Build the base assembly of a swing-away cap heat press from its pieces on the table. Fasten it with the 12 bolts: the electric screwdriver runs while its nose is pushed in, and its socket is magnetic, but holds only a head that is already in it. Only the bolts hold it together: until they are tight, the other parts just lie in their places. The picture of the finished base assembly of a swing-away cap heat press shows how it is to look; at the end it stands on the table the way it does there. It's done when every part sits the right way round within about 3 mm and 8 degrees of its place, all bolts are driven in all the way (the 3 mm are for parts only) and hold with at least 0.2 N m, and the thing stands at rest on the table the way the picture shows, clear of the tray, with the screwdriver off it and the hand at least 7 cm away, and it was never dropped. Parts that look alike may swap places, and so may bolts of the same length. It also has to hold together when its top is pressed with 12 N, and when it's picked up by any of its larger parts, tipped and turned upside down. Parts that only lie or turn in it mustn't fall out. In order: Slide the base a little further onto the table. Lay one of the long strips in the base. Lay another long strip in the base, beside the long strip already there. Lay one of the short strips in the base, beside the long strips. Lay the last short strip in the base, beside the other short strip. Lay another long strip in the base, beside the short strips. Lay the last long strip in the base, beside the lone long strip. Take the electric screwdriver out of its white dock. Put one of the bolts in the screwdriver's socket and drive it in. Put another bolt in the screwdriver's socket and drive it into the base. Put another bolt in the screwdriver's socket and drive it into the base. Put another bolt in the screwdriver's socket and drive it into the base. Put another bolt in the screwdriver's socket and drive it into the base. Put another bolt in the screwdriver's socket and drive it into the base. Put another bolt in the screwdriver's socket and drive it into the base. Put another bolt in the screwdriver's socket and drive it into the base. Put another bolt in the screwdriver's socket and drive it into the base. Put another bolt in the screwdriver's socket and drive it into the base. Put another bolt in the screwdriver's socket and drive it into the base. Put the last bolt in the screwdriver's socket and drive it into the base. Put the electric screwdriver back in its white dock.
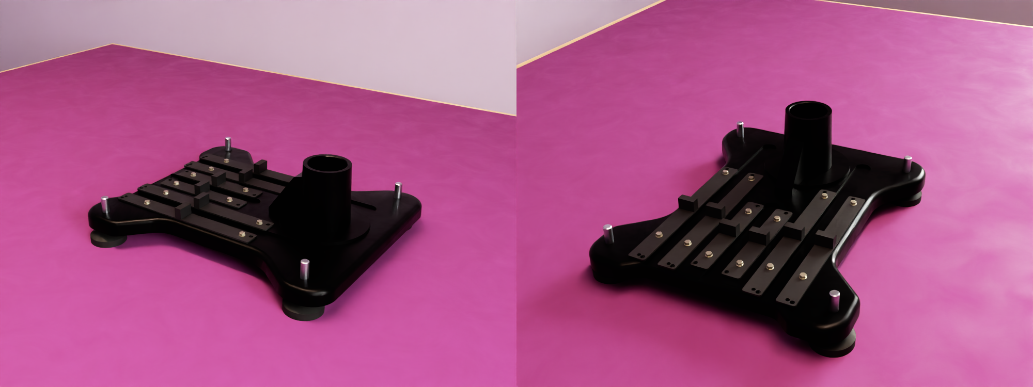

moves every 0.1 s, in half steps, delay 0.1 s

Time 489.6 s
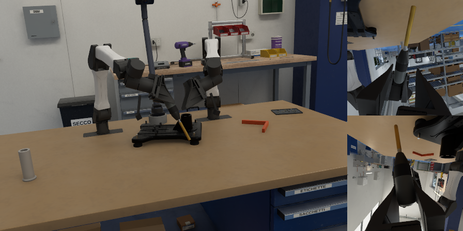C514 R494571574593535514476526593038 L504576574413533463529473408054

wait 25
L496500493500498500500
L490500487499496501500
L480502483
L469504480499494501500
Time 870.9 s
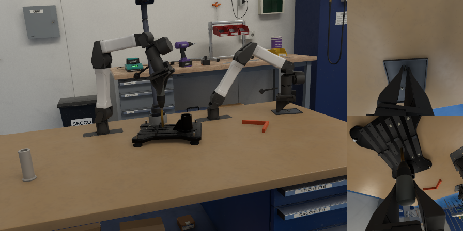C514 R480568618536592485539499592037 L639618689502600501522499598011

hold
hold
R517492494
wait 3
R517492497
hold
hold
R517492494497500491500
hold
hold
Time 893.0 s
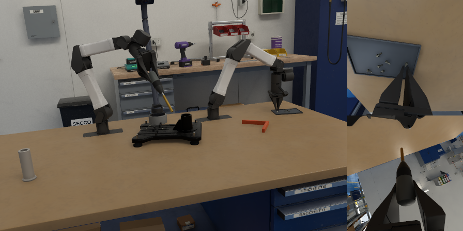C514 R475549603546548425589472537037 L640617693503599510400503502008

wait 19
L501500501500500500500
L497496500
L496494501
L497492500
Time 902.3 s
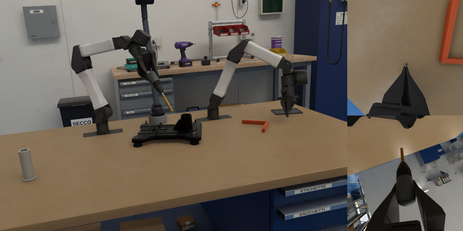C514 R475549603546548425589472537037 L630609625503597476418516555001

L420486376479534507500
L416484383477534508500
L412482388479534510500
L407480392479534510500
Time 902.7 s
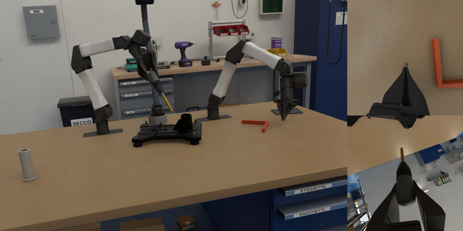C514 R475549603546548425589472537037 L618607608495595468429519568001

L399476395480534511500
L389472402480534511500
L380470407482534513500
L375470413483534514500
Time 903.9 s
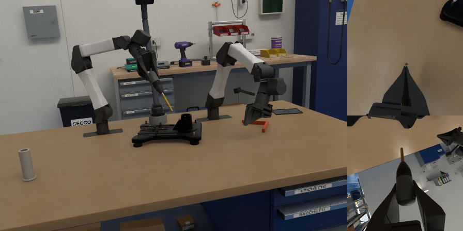C514 R475549603546548425589472537037 L562599575459583463472527592001

L356478482489534520500
L356478490490534521500
L356480496491534520500
L356478502493534521500
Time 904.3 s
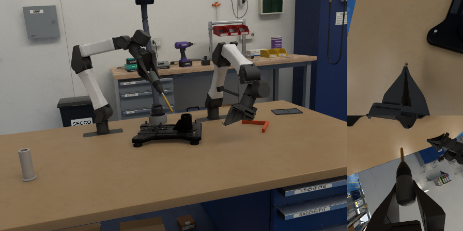C514 R475549603546548425589472537037 L541596573446578468487530594001

L359478507493534521500
L360476515494536523500
L364474522496536521500
L365472529496534521500
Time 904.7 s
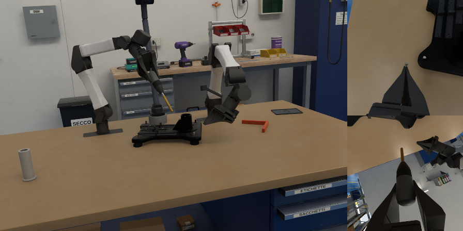C514 R475549603546548425589472537037 L519594575435573477503532595001

L374474534497532517500
L388476537498528516500
L412474536500520511500
L438468533501514507500
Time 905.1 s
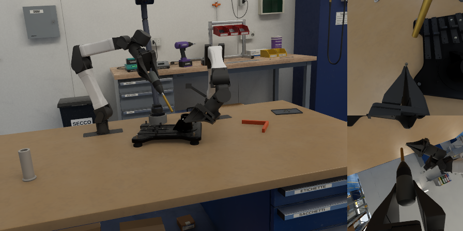C514 R475549603546548425589472537037 L501591580427568488517534593001

L462468527
L479472518500504503500
hold
hold
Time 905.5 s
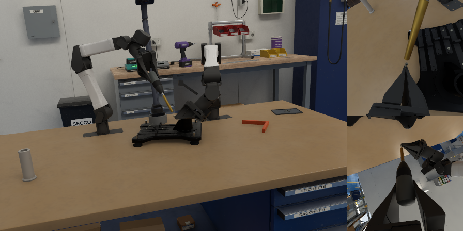C514 R475549603546548425589472537037 L494588584426566491521535591001

hold
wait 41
R511480494496502487500 L500494503501500504500
R513478493 L501492501501502504500
L499488501
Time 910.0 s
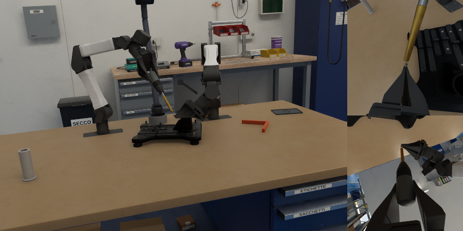C514 R475550603546548425589473537037 L494587584426566491521535591001

L494484503
L494484506
L494486506501500501500
L496488507
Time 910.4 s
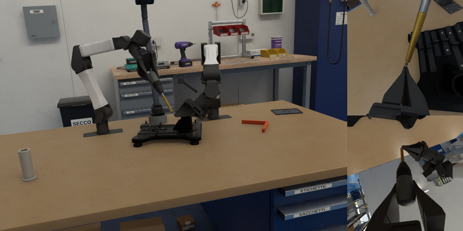C514 R475550603546548425589473536037 L494586584425566492521535591001

L496488507501500501500
L494486506
L496486504503500503500
L500488503501500504500
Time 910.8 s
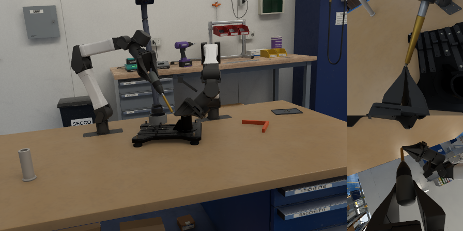C514 R475550603546548425589473536037 L494585584425566492521535591001

L501490501500500503500
L503492503
L500492506
L497490506499502504500
L494490506
L491492506
L490492504500500503500
L491494503501500504500
L492496500
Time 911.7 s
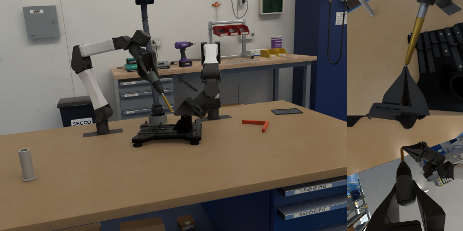C514 R475550603546548425589472537037 L493585585425566492521535591001

L494496500503500503500
L497494500
L500492500501502504500
L501490501
L501488504501502504500
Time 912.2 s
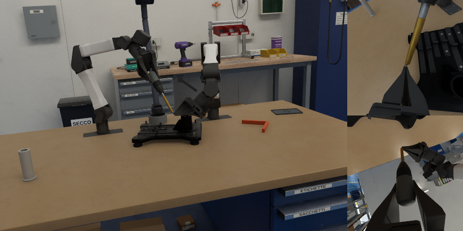C514 R475550603546548425589472537037 L494584584425566491521536591001

L497488508
L494488508500502506500
L491490508
L490492507
hold
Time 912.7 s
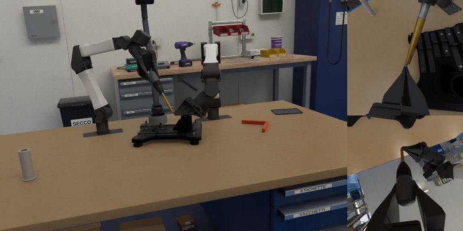C514 R475550603546548425589472537037 L494584585425566492521535591001

L491492503501500504500
L494490503
hold
hold
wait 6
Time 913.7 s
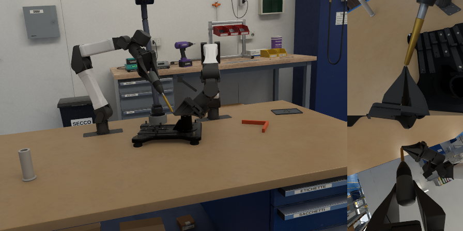C514 R475550603546548425589472537037 L493585585425566492521535591001

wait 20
R514476494493500490500
R517474494487488496500 L496488504501502504500
R520474494480476503500 L496486504500502506500
R523474495473462513500 L499484504
R525474500467448518500 L499484504499502504500
R525474500463442522500 L500484506
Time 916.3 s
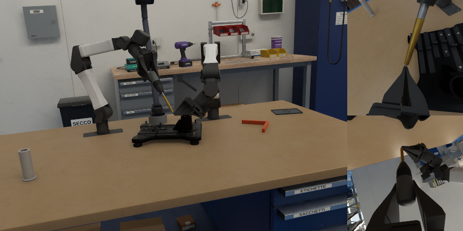C514 R475549603552547429584484551037 L493584584425566492521535591001

R525476503462438524500 L499484504
R524476502460436525500
R523478503460436525500
R520480503462436524500 L494488506
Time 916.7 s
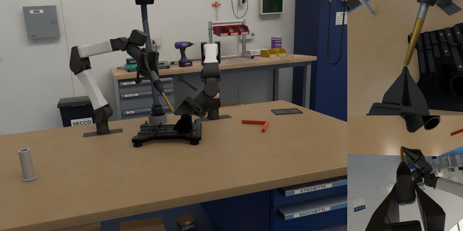C514 R476549603561547436571503570037 L494584584425566491521536591001

R518482504462436524500 L491488506
R516486504462436527500 L491490506500502506500
R514490506463436528500 L491490506
R514492506462436529500 L491490506
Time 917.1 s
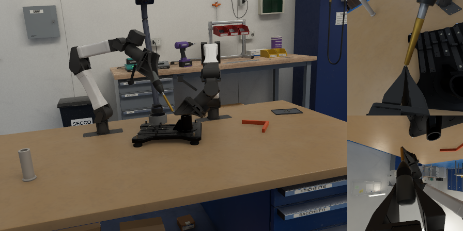C514 R476550603570549447548523585037 L494584584425566491521536591001

R514490506464438529500
R511488503464440527500 L491488506
R510486501469448522500
R509484497
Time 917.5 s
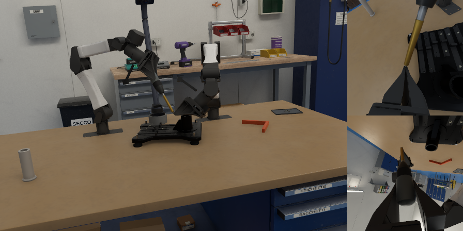C514 R475551604574554459522539589037 L493584585425566492521536591001

R509480494 L496488504
R511476492487488498500 L497488503
R513472490490496493500 L500490500499502504500
R516472490490498490500 L503500497497500500500
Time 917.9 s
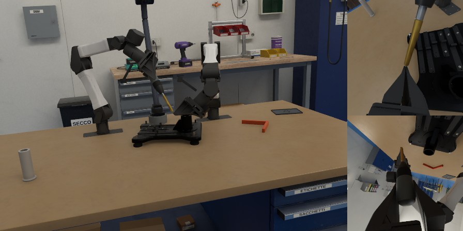C514 R475551604574556463512544589037 L494584585425566492521536591001

R514470489 L504506493
L506512492497500497500
L506514492
R516470490 L506514492497500497500
hold
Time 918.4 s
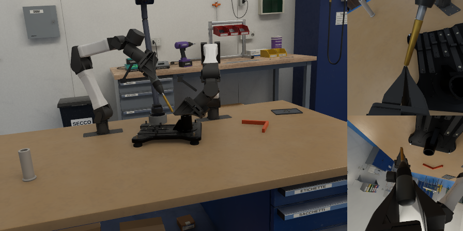C514 R475551604574556463512544589037 L494585585425566492521535591001

R516470490490500487500
hold
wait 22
L506508494497500497500
L506506494499500499514
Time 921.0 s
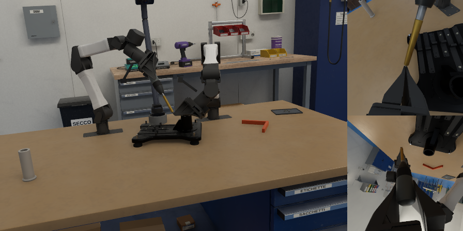C514 R475551604574556463512544589037 L494585584425565492521535591001

L506504497497500500511
hold
L503502500
L501500501499502499500
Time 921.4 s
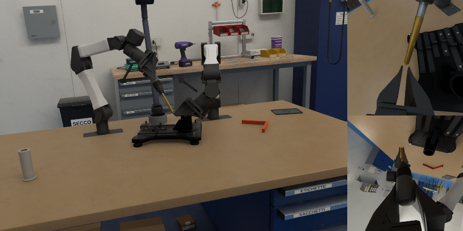C514 R475551604574556463512544589037 L494585584425565492521535591012

L503500500
L504500501500502500500
L508502503
L513502502501502501500
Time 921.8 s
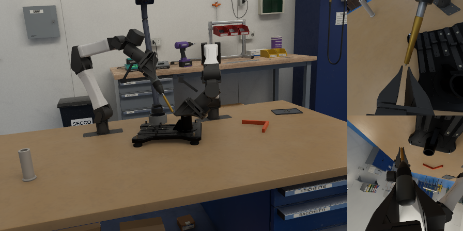C514 R475551604574556463512544589037 L495585584425565492521535591012

L516504499
L516504496
L511502497
L506500500500502503500
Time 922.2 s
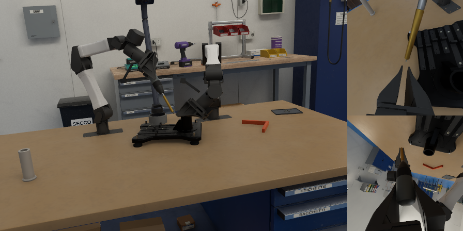C514 R475551604574556463512544589037 L497586583425566492521535591012

L501498501
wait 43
R509478492497504491500 L504506499499502501500
R497496497510510496500 L514518492496502499500
R483514506525520503500 L534528480494498494500
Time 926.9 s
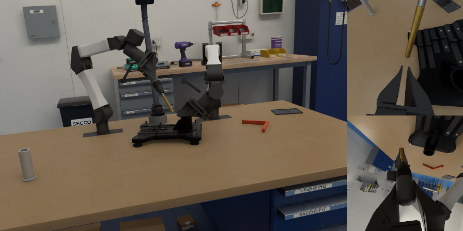C514 R475551604574556463512543589037 L498587583425566492521535591012

R469530517540530512500 L562536469494494489500
R456536524551538517500 L589536460494486483500
R449536528555544522500 L611536456495482477500
R442534529556548523500 L625536461496478476500
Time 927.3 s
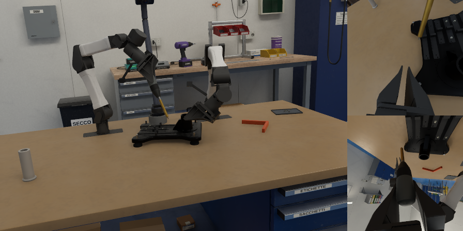C514 R471555606564568465522527594037 L509591577429568486517537592012

R439532532556550526500 L635534466499478476500
R439526532554552526500 L642534470499478476500
R442518532551552526500 L644532476502478476500
R450510529545548523500 L646532486502478476500
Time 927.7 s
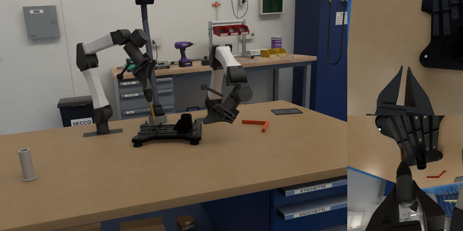C514 R462559609545585472544506590037 L532595571440575474507537593012

R462506524535542519500 L646532497503478477500
R479510515525532512500 L646532508504478479500
R494520508511520503500 L646532514506480477500
R504524501504510499500 L644530521506480477503
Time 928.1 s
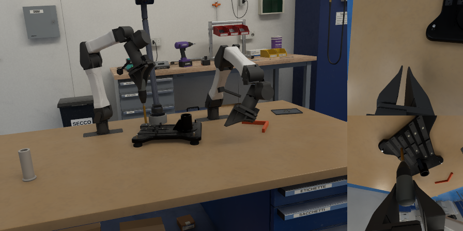C514 R459561611535591477555500583037 L551598570449580468498536593012

R507524501500502497500 L641528529507480479500
R510512499 L638528538507480479496
R513502496496500493500 L634528542509480480500
L631528548511482480500
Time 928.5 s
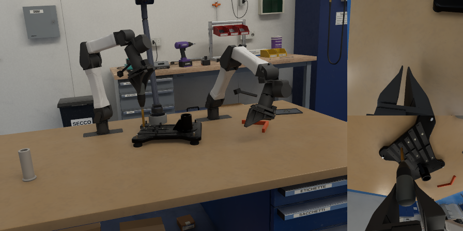C514 R458565612533592478556499583037 L573601574461585464490535593011

L630528555511482480500
L628526562513482482500
L627526569513482482500
L627526574514482483500
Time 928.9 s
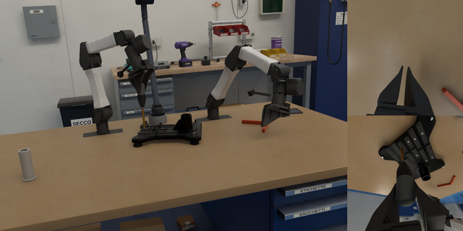C514 R458565612534592478556499583037 L592604581472589464481532593011

L622528579514482483500
L620528584516482485500
L614526590517484486500
L608522596516484487500
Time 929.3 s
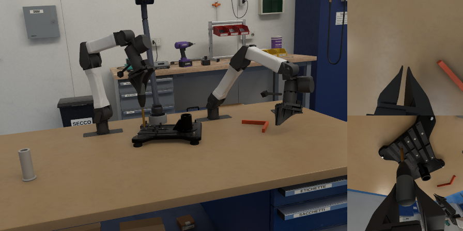C514 R458565612534592478556499583037 L611607592483592466473529592011

L601518603517484489500
L594516610518484490500
L590516614518484490500
L585516618520484492500
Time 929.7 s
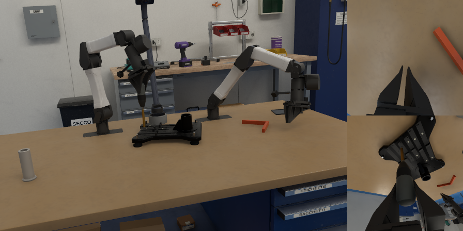C514 R458565612534592478556499583037 L629609609492595471463524590011

L580518621520484492500
L574518624521484493500
L568518626520484494500
L566516629521484496500
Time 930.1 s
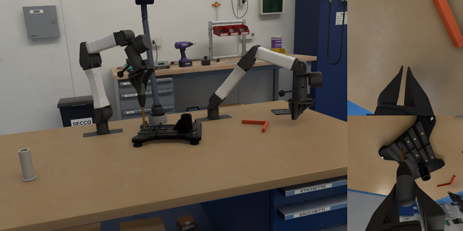C514 R458565612534592478556499583037 L640610624498597477455519587011

L561514631520484497500
L553512633521486499500
L543510640521486499500
L533508645521486502500
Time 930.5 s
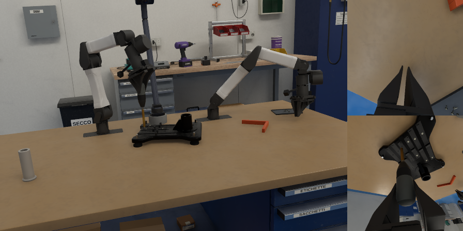C514 R458565612534592478556499583037 L650612646503599486445513583011

L526510646521486502500
L522510644520486503500
L516508642518484504500
L512506634518486504500
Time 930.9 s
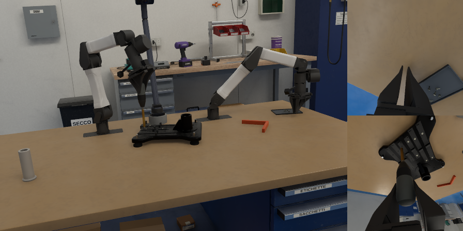C514 R458565612534592478556499583037 L654613664503600494438507578011

L506506623516486504500
L503508606513488504500
L499512588510490501500
L498514564507492501500
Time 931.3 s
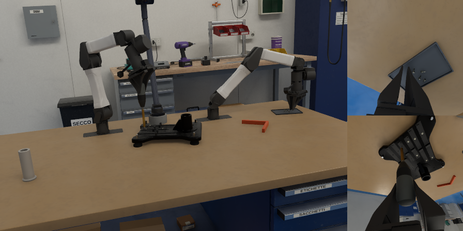C514 R458565612534592478556499583037 L656613681503600500431502573011

L497514540504496501500
L500512523
hold
hold
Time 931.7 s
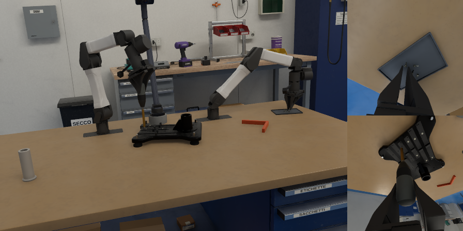C514 R458565612534592478556499583037 L655614686502600501429501571011

hold
hold
hold
hold
hold
hold
hold
hold
hold
hold
hold
hold
hold
hold
hold
hold
hold
L500506503
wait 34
R510496496 L501504501500500500500
R513498496497500494500
R513500496 L503504500
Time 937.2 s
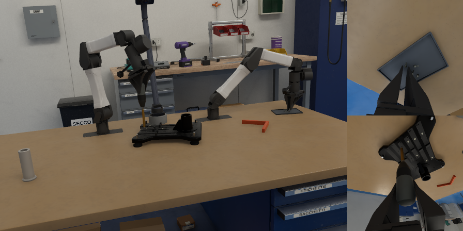C514 R458565612534592478556499583037 L656615686502600501429501571011

R514502497497498494500 L503506500
R513504499 L503508500
R513506499497498497500 L504512501500500497500
R511506497 L501514501
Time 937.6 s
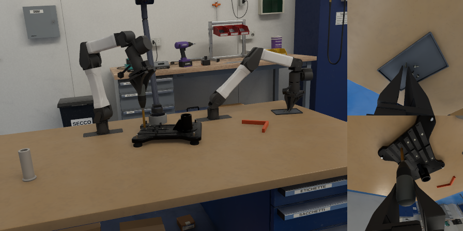C514 R458566613533592479555499584037 L656615686502600501430501571011

R511506494 L499516501500500500500
R510506493 L500510500
R510504493
R510500493497500494500 L501504501
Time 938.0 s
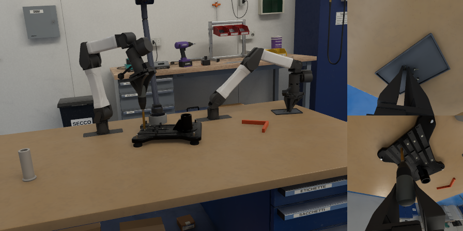C514 R458568613532592479555500584037 L655617686501600501430500571011

R511498492
hold
R513498493
hold
R516498493
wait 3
R517496492496500493500
hold
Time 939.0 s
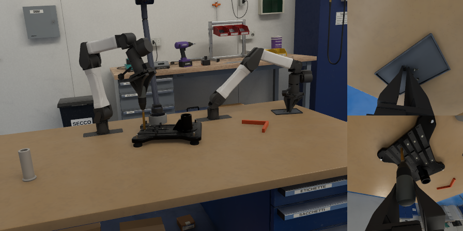C514 R459568613533592479554499584037 L655617686502600501429500571011

hold
hold
R517498489
hold
R517496489
hold
hold
R520496489494500491500
hold
hold
hold
hold
R521496487
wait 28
R518494487 L503500500501500499489
R511492492497500494500
R503490497497500497500
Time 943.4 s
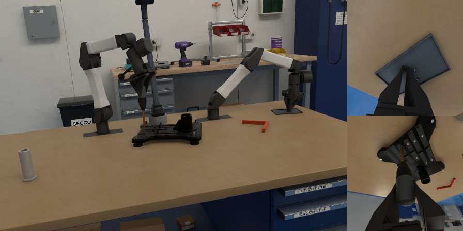C514 R459568613533592479555500584037 L655617686502600501430501571006

R501488499499500499500
R500486500
R500488497499502499500
R501492496499502496500
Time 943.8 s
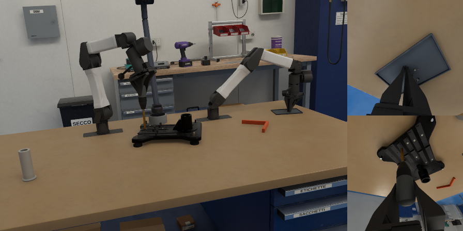C514 R459567613533592479554500584037 L655617686502600501430501571006

R504494493
R509496492497502494500
R511500492
R513502493
R513502493
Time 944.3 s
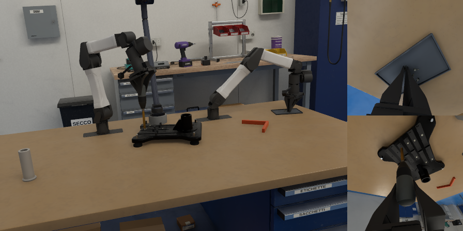C514 R458567612533592479555499583037 L655617686502600501430501571006

R511502492
hold
R510500493
R510496493
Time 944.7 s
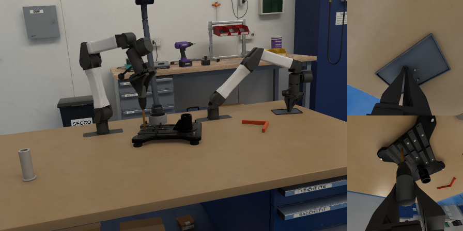C514 R459568612533592479555499583037 L655617686502600501430501571006

hold
hold
R513496493
hold
R514496492
hold
R514496492496500493500
hold
hold
R516496490
hold
hold
R518496490
R517496489
hold
R517496489494500491500
R518496490
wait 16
